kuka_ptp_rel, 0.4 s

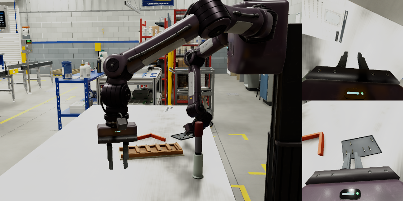R joints 56 39 -139 88 -55 -74 44, 301 -436 797, 43 -68 -59, -85 -53 0, 11. L joints 98 54 -133 66 -58 18 -150, 520 483 976, 0 0 -100, 97 26 0, 31. Torso joints 879. Base. Camera 342 1362 1336, 9 -98 -19, -100 -9 -1

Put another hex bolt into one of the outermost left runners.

R: PTP_REL {A1 1.65, A2 -1.16, A3 -3.47, A4 -0.99, A5 3.00, A6 1.98, A7 -0.94}
L: PTP_REL {A1 -0.01, A2 -0.03, A3 0.00, A4 -0.05, A5 -0.01, A6 0.03, A7 -0.01}
